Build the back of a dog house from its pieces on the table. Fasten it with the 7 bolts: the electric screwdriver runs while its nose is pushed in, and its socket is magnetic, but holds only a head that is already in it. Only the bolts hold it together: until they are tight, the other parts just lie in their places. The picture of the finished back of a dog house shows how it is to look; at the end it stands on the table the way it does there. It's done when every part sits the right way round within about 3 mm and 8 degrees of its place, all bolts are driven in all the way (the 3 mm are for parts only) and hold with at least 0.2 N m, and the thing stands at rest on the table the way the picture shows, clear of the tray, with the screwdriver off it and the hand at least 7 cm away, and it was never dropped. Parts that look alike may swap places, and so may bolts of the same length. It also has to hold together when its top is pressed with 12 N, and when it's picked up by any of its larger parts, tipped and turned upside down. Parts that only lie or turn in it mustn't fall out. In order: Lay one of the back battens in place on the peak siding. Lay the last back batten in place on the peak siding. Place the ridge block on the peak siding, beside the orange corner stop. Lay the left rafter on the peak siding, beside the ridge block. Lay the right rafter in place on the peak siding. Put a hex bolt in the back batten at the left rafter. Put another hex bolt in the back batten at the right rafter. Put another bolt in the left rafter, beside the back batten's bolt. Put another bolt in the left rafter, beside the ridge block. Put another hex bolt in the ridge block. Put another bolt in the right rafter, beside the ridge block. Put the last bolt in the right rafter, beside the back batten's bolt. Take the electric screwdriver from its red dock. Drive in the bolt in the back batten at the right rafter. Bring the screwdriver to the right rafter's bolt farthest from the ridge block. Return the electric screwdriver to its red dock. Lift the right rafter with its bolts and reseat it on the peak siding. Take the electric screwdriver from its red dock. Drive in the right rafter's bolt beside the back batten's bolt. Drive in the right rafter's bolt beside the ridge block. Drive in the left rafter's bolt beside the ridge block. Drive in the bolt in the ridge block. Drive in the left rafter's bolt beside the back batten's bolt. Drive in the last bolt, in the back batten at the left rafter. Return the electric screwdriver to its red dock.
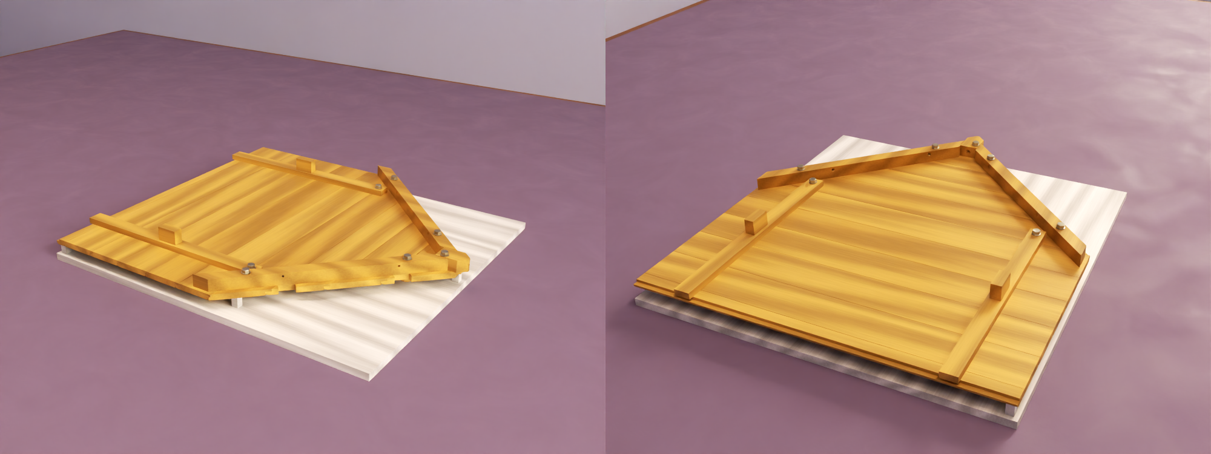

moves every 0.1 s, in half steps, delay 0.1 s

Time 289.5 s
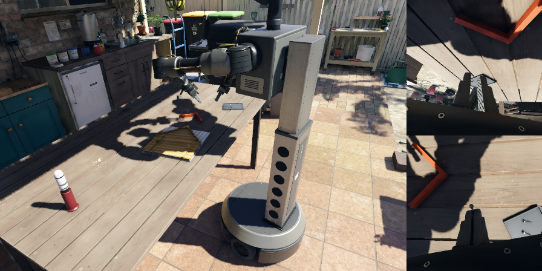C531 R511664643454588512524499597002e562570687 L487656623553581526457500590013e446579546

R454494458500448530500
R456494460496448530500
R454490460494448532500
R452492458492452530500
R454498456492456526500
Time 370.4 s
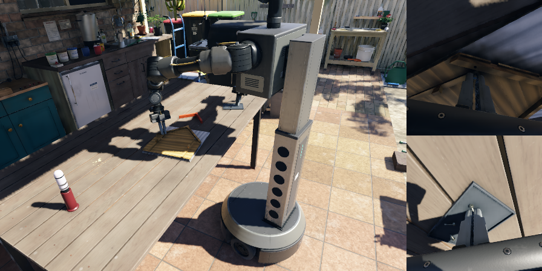C531 R552686670480595477576500435002e614584699 L432680563513597478589499546006e441576533

L500502500500516500500
L498502502500516500500
L496502502500518500500
L496502500500516500500
L494502498500516502500
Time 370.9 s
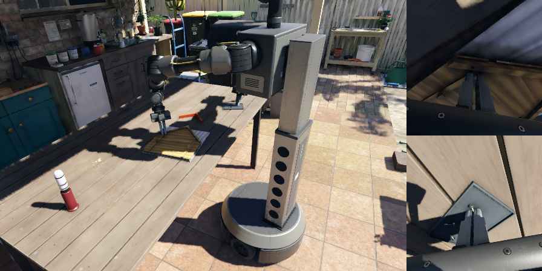C531 R552686670480595477576500435002e614584699 L432680563510597477595498532006e442575534

L494502496500516502500
L498502496500516500500
L500502496500516500500
L502502498500516500500
L500502500500516500500
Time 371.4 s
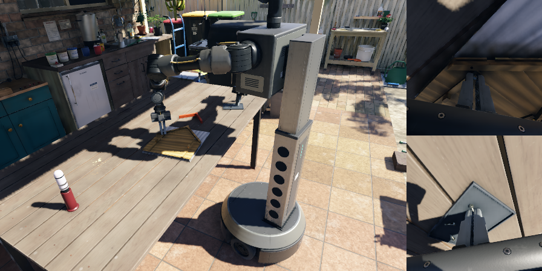C531 R552686670480595477576500435002e614584699 L432680563506597476598498518006e441574535

L498502500500514500500
hold
L500500498500502500514
L500500498500500500507
hold
